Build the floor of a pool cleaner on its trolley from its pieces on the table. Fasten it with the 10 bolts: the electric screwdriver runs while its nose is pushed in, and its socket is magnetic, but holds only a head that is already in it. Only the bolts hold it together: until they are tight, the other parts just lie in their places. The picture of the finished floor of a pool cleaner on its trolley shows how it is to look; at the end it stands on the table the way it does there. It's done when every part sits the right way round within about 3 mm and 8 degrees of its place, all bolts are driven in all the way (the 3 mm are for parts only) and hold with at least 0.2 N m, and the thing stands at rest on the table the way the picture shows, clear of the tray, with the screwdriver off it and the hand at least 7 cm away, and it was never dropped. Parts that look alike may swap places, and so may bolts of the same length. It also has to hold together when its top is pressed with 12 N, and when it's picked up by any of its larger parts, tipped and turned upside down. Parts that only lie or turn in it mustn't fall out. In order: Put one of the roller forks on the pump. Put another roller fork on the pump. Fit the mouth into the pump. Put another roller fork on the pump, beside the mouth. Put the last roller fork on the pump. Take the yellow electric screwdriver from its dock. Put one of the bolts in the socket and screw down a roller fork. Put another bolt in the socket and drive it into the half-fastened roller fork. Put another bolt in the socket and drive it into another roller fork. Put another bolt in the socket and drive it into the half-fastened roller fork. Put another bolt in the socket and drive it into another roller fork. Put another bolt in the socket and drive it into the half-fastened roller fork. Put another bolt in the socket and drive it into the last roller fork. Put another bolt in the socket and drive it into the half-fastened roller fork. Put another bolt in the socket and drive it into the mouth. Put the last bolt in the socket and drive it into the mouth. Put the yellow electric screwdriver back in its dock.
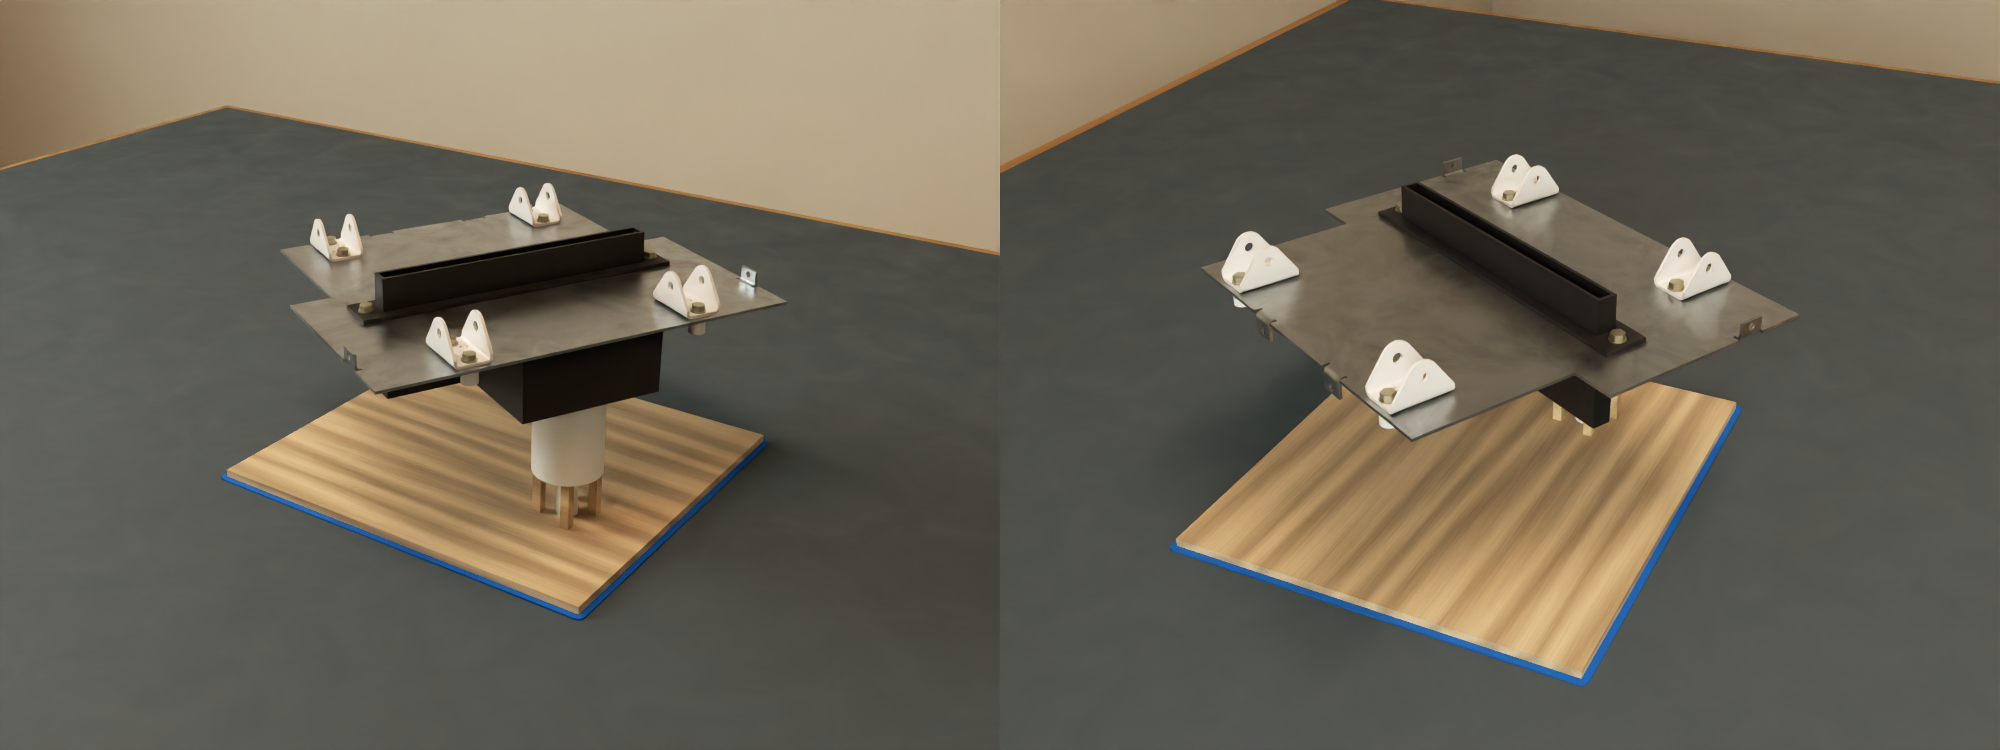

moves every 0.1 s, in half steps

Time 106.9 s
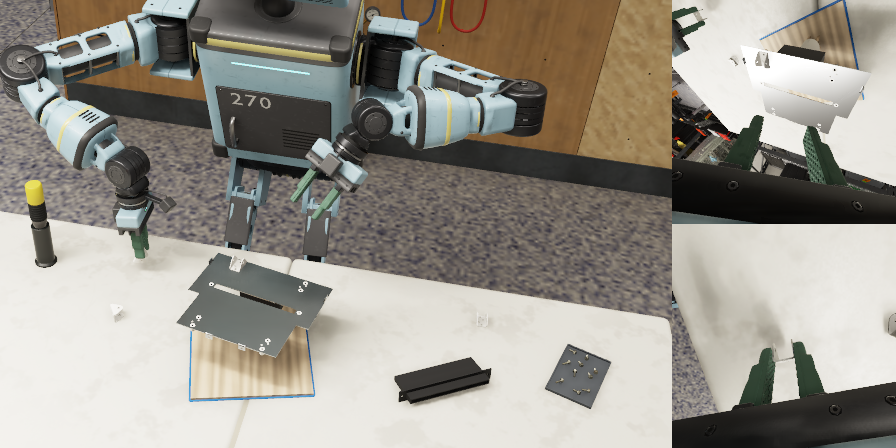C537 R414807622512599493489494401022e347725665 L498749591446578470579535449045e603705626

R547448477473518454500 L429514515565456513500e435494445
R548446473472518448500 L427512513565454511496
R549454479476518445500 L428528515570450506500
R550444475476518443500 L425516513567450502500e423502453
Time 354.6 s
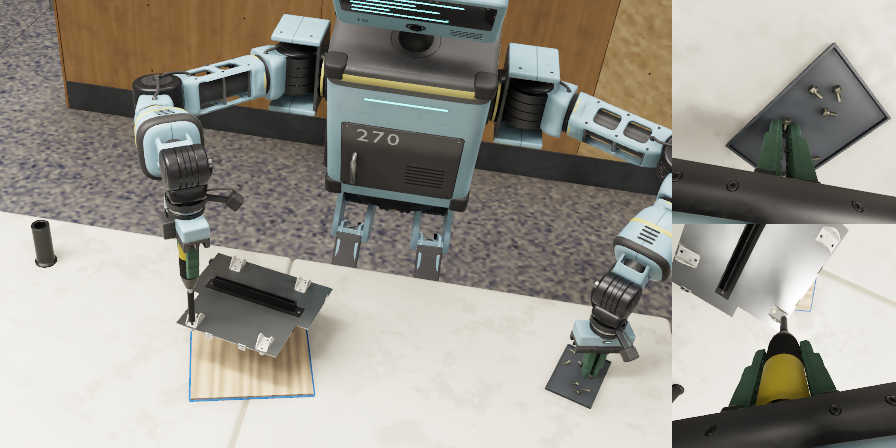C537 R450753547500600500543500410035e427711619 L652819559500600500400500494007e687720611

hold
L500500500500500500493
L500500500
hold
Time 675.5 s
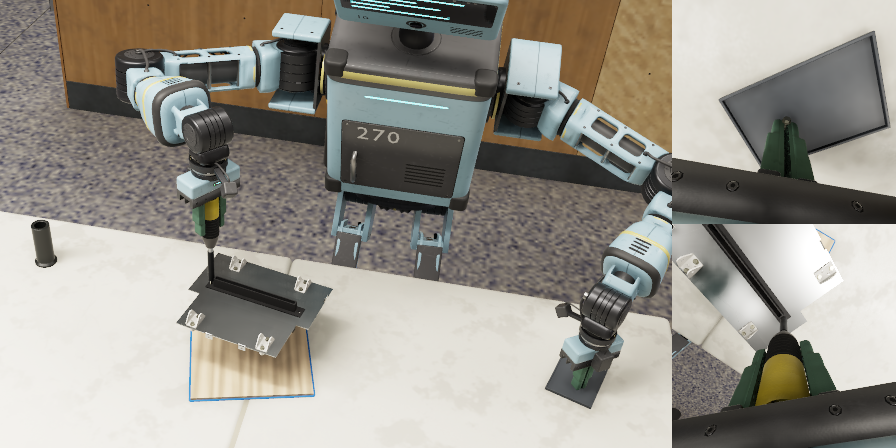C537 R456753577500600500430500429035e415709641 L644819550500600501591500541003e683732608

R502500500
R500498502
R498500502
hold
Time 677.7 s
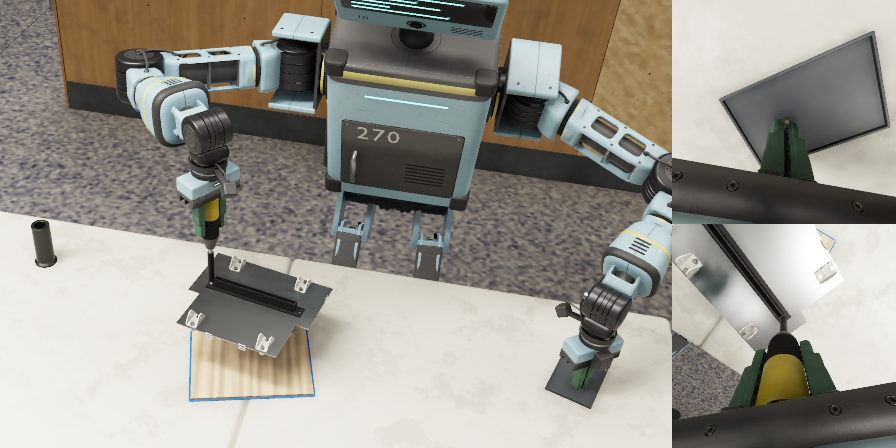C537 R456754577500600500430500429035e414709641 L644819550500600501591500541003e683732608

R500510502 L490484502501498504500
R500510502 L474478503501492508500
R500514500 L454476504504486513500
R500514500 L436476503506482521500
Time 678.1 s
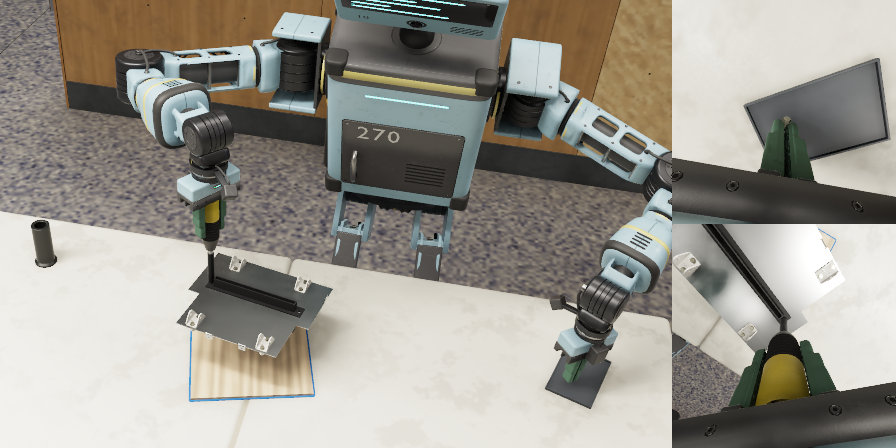C537 R456755578500600500430500429035e414709641 L637814551492600502588506548003e683731608

R500512498 L418476504509478529500
L406478507512474532500
L397478506514472534500
R500512500 L394476509516470534500
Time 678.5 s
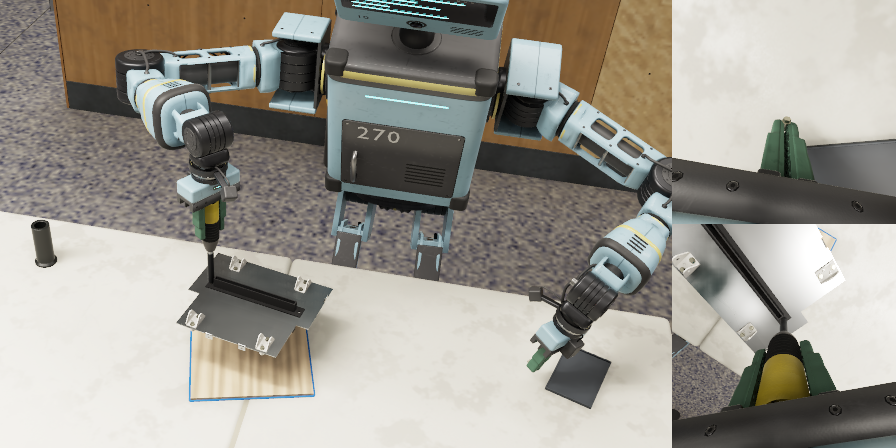C537 R456755577500600500430500429035e414710641 L619810552471595506575519563003e681733606

L394474509518472533500
L396474508520474533500e480514481
L400476508522474533500
L405476505522476531500
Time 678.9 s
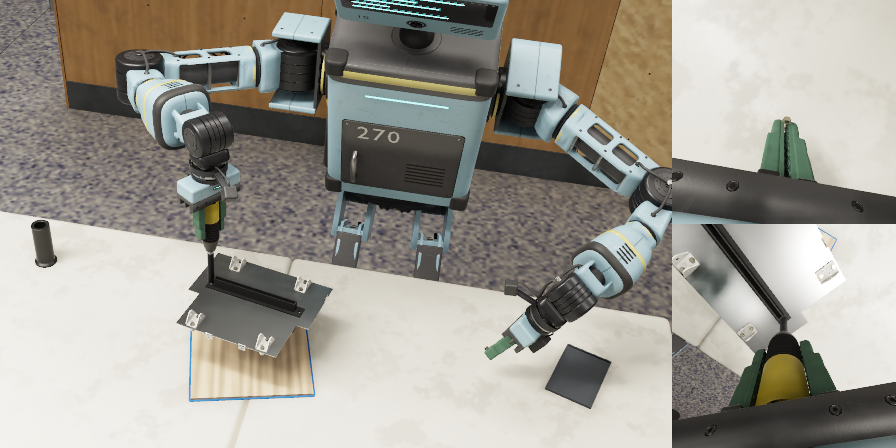C537 R456756578500600500430500429035e414710641 L594804555444582512552524582003e677737602

L408476506524478530500
R500510500 L404472507524478530500
L400472508526478532500
R500510500 L398472508530480531500e466532480
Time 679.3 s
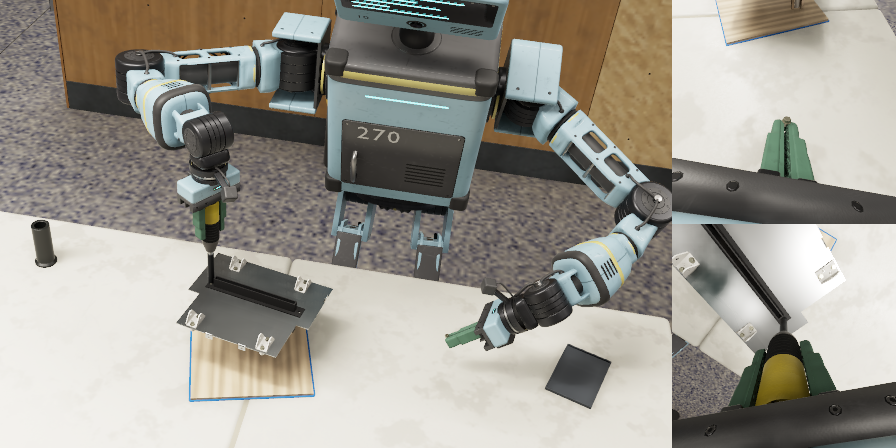C537 R456756578500600500430500429035e414710641 L575799556427567515535518592003e670743598

R500512500 L400472508530482531500
L399472506530484531500
L401470503532486529500
L407472504531488527500
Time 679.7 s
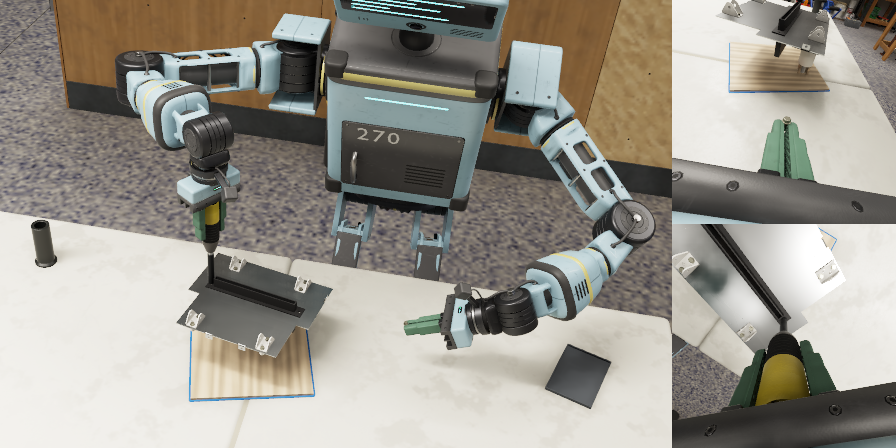C537 R456756578500600500430500429035e414710641 L551792557411542519520499598003e660752594

L415474503529488525500
R500512500 L423474501527490524500
L439478501522494520500
L460488501515496514500
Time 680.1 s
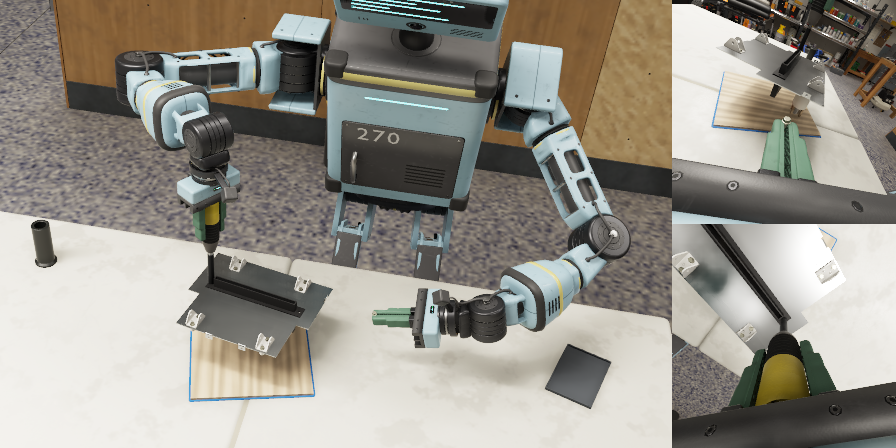C537 R456756578500600500430500429035e414710641 L536787558405523519516484597003e650760593

L480494500507498507500
hold
hold
L500500500
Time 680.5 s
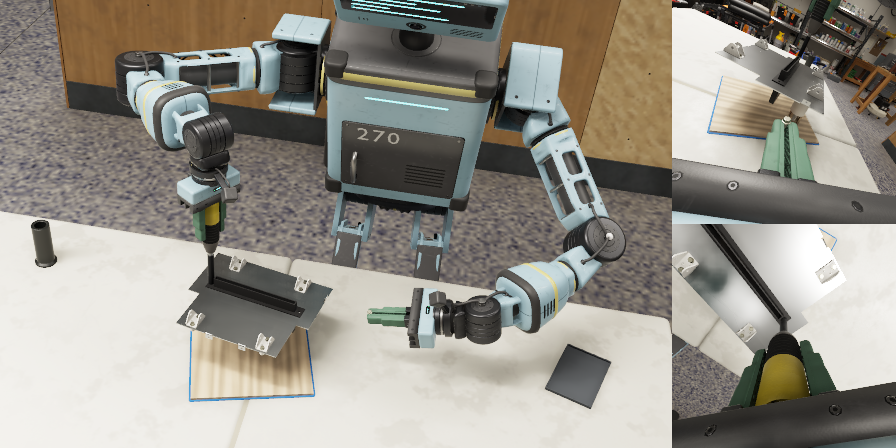C537 R456756578500600500430500429035e414711641 L535786558404521519516483597003e648762593

hold
hold
hold
hold
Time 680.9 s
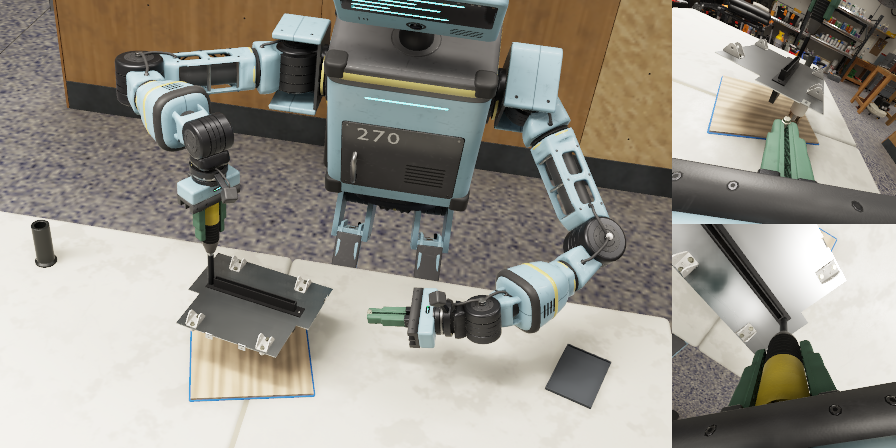C537 R456756578500600500431500428035e414711641 L534786558404521519516483597003e648762593

hold
hold
hold
hold
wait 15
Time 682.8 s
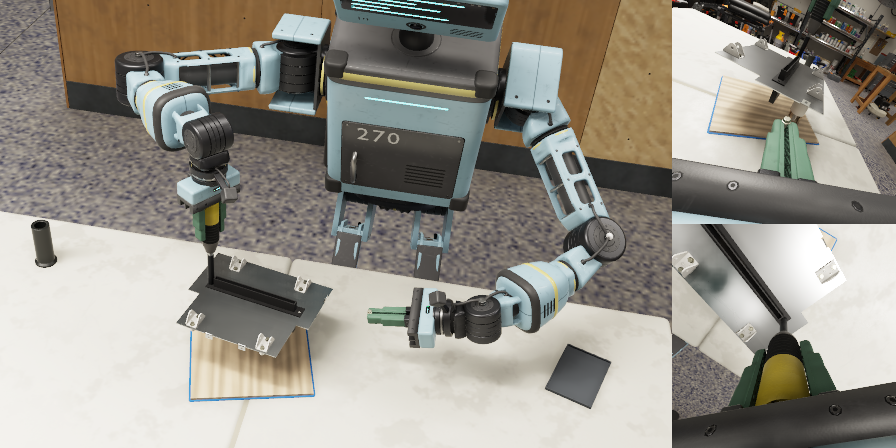C537 R456756578500600500430500429035e414711641 L535786558404521519516483597003e648762593

hold
hold
hold
hold
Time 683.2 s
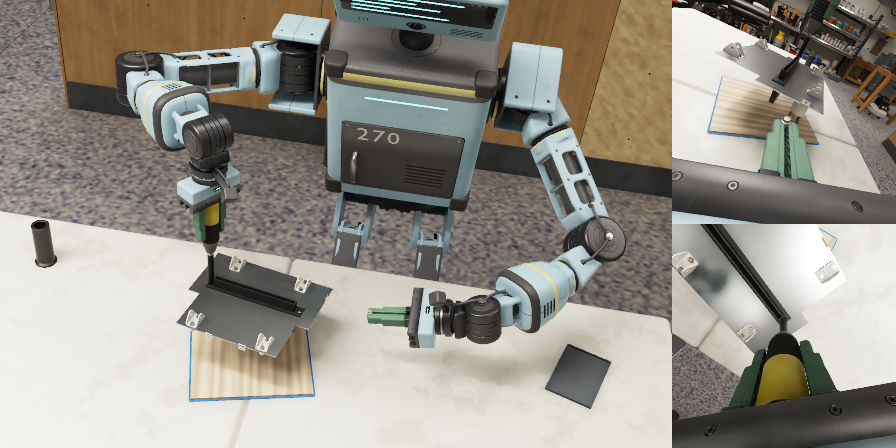C537 R456756578500600500430500429035e414711641 L534786558404521519516483597003e648762593

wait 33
R500508500
R500506500
R500502500
R500494500
R502484500e502488500
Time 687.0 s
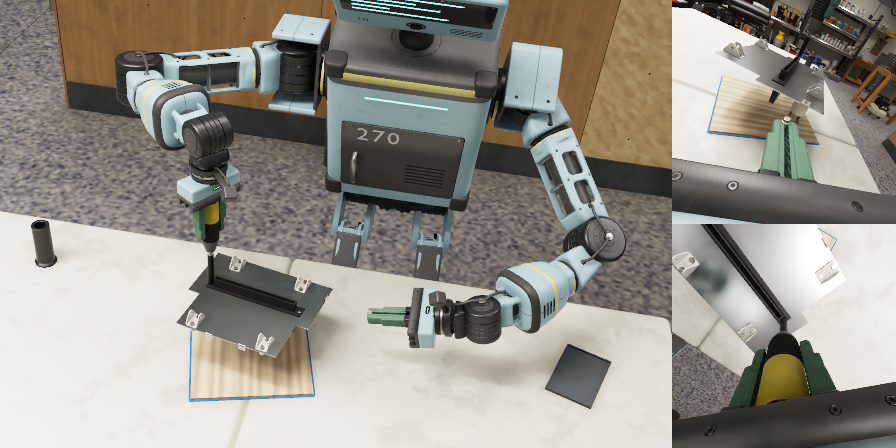C537 R456756578500600500430500429035e414710641 L534786558404521519516483597003e648762593

R508472499
R522456496
R539452491
R564448481
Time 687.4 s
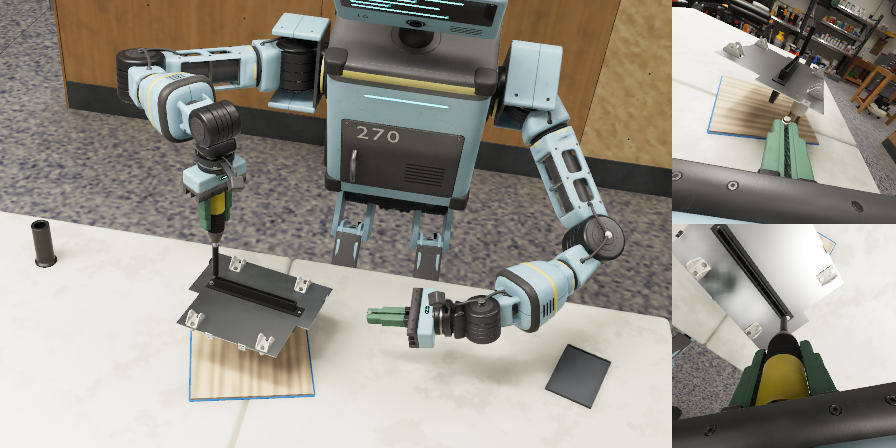C537 R461748577500600500430500429035e416707637 L534786558404521519516482597003e648761594

R577458478
R587470476e541474436
R591480476
R592488478 L500500500
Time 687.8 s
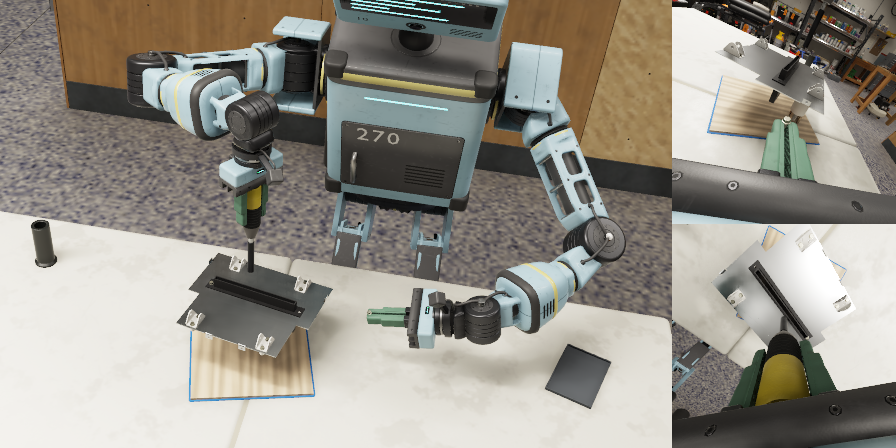C537 R479741571500600500430500429035e425702624 L534786558404521519516482597003e648762593

R592492480
R592498480
R593500477
R595500475e568486445
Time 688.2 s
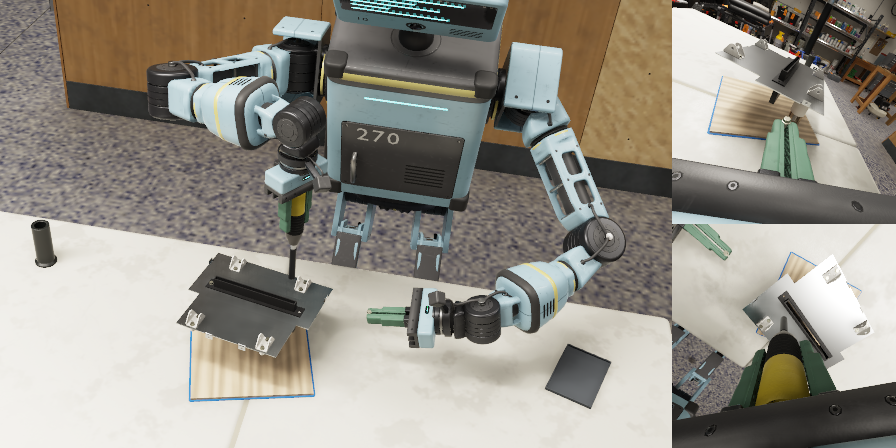C537 R499740567500600500430500429035e438700611 L534786558404521519516483597003e648762593

R593502477 Le502494498
R592504480
R593504477
R588518478
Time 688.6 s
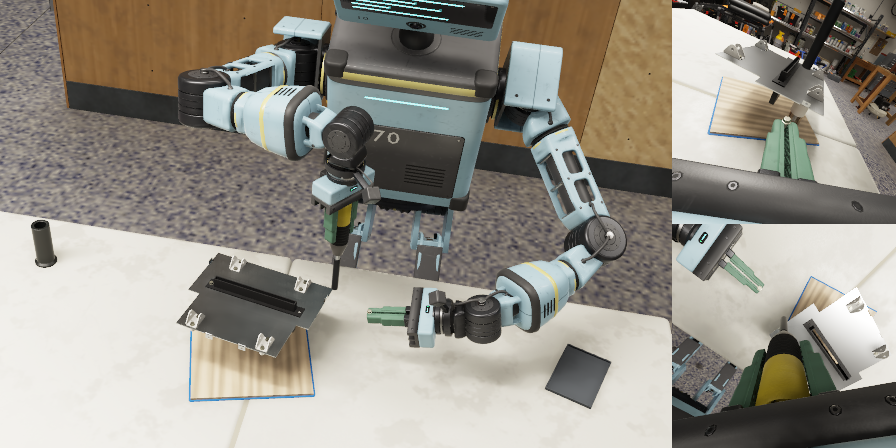C537 R519742562500600501430501429035e454697601 L534786558404521519516482597003e648761593

R577514478
R562514483
R541510491
R522504496
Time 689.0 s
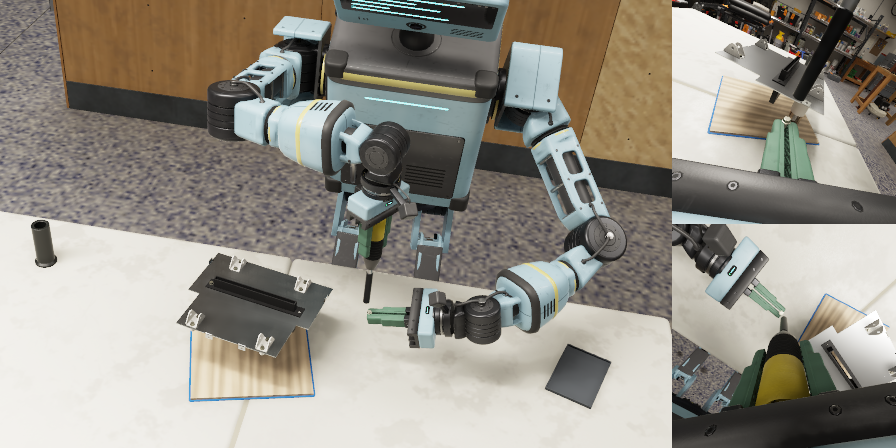C537 R533745558500600500430500429035e466699595 L534786558404521519516483597003e648761593

R508500499
hold
hold
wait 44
R500504500
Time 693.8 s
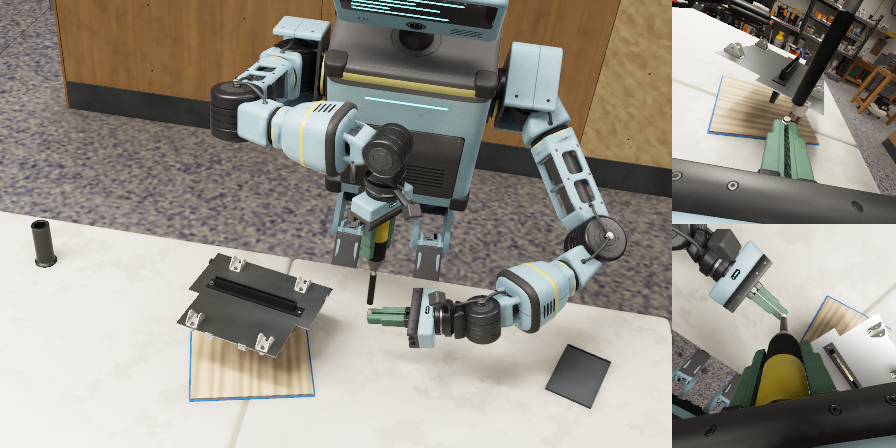C537 R534745558500600500430500429035e467699595 L534786558404521519516483597003e648761593

R500512500
R502516500
R502514500
R502512502
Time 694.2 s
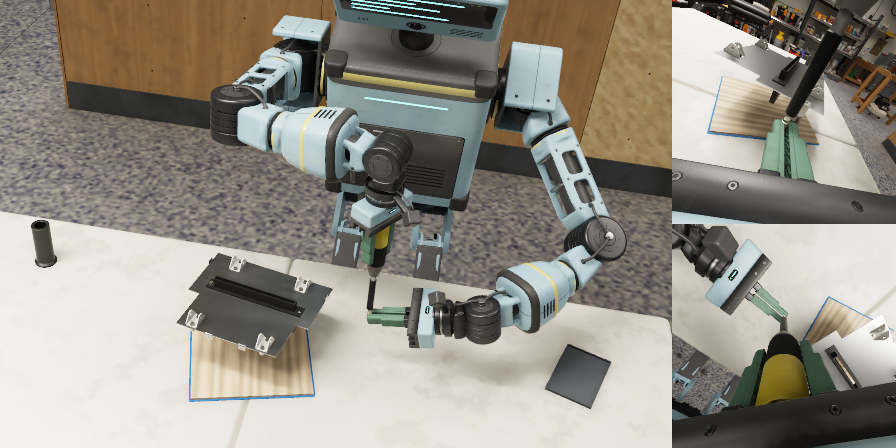C537 R535749557500600500430500429035e467700595 L534786558404521519516483597003e648761593

R500508502
R500506502
R500504500
R500504500
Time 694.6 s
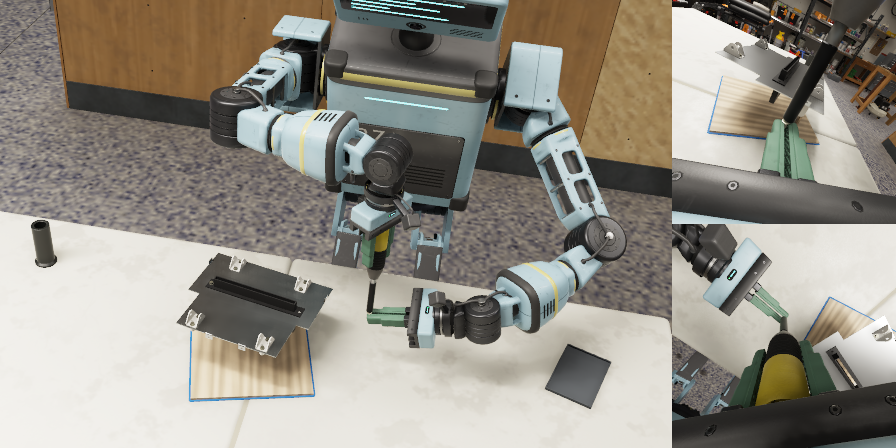C537 R535750558500600500430500429035e467701595 L534786558404521519516483597003e648761593

R500502498 L500498500
R499502496
hold
R499502496500480500500 L500498500498500502500
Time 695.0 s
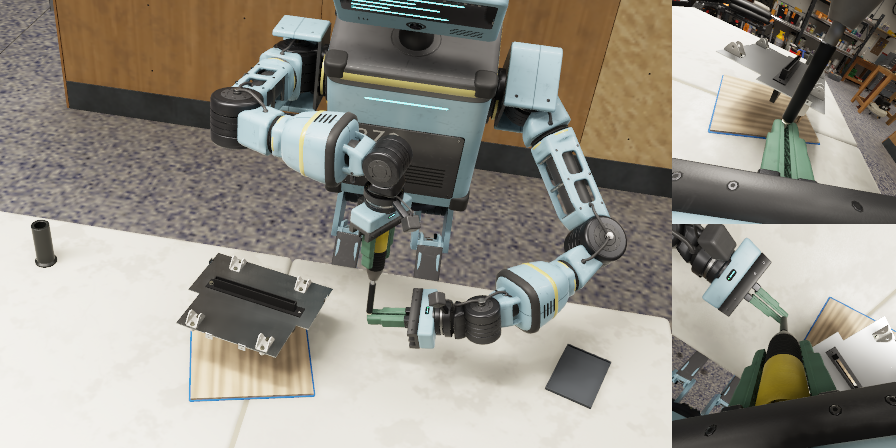C537 R534750557500600501431501427035e467702595 L534786558404521519515483597003e648761593

R499502496498452500500 L500496500494500503500
R500502498498436500500 L500496500492500503500
R498500498498434500500 L498496500493500505500
R498502498498434500500 L498498500493500505500
